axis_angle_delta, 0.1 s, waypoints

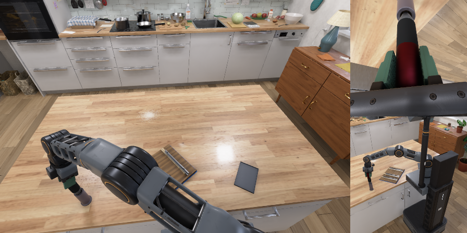R 363 553 205, -19 18 -96, -68 -73 0, 34. Base. Camera 23 161 829, 73 -5 -68, -7 -100 0

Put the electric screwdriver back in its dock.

position: 0.1 -0.2 -0.8; rotation: -0.99 0.12 0.04 0.5; gripper: 0.0
base: 0.0 0.0 0.0
